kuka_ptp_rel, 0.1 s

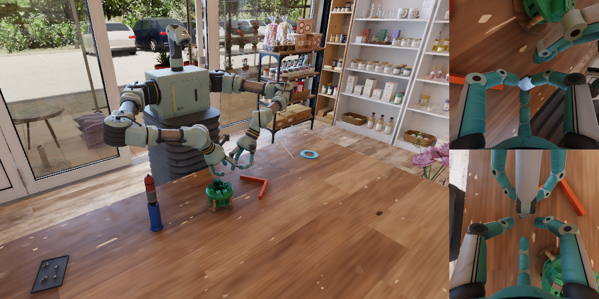R joints 87 36 -100 111 -98 53 -96, 446 -13 854, -2 58 -82, 88 -37 -29, 39, tips 0 -28 147, 24 14 146, -24 14 147. L joints 85 39 -100 112 -102 55 -37, 447 40 842, 0 -56 -83, -2 -83 56, 21, tips 0 20 131, 16 -8 131, -16 -8 131. Torso joints 303. Base. Camera 1253 -606 1460, -72 52 -46, 59 81 -1

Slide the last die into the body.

R: PTP_REL {A1 0.05, A2 -0.78, A3 0.23, A4 -0.29, A5 -0.12, A6 -0.04, A7 0.38}
R: GRIP(39.9)
L: GRIP(6.7)
